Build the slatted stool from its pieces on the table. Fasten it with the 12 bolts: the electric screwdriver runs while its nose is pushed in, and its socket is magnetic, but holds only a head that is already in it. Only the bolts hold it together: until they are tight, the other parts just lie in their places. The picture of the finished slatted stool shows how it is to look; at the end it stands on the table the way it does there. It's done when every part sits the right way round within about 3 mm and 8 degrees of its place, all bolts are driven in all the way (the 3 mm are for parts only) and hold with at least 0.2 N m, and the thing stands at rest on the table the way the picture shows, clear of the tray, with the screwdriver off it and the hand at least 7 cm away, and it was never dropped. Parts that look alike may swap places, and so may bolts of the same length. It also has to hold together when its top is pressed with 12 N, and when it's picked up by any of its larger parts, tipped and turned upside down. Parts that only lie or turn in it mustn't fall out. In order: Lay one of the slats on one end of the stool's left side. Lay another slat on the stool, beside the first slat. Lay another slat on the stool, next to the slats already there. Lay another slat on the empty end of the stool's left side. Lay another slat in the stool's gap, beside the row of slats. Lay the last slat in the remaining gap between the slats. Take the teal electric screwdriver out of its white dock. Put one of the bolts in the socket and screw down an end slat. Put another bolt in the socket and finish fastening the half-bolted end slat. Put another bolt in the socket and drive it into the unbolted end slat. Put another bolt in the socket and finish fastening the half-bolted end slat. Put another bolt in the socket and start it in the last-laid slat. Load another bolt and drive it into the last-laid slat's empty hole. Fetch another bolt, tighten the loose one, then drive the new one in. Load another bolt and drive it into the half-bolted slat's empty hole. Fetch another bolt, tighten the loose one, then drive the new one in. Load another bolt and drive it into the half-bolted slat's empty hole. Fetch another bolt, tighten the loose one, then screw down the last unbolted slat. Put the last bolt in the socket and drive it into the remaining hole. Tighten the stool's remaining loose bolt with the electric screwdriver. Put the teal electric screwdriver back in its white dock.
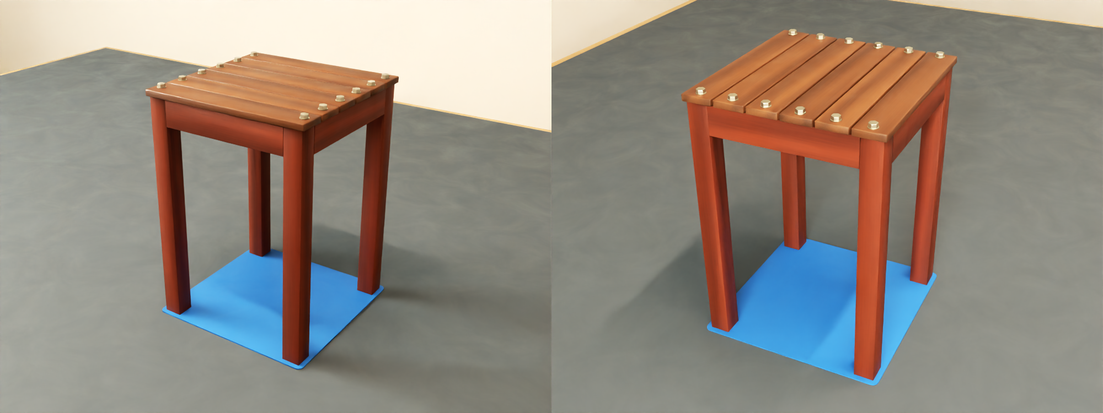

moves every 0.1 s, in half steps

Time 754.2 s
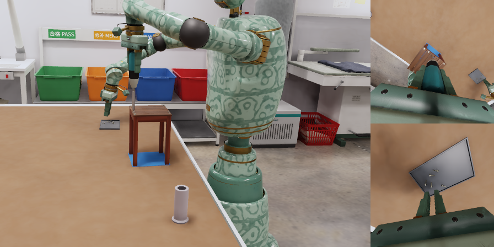C517 R406639739483599502486500401012e468548773 L454561615500600500437500578034e506522567

hold
L502498501
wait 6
L500498504
L499498506
L499498502
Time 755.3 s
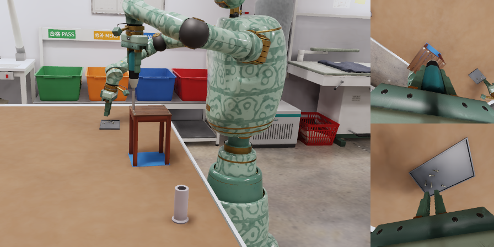C517 R406639739483599502486500401012e468548772 L454561616500600499437500578034e506521567

L500498496
L503498497
L505498502
L501498503
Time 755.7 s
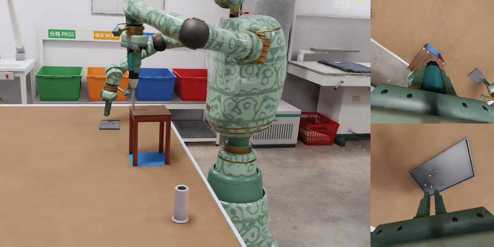C517 R406639739483599502486500401012e468548772 L454561616499600500437500578034e506522567

L497498501
L499498497
L506498496
L505498498
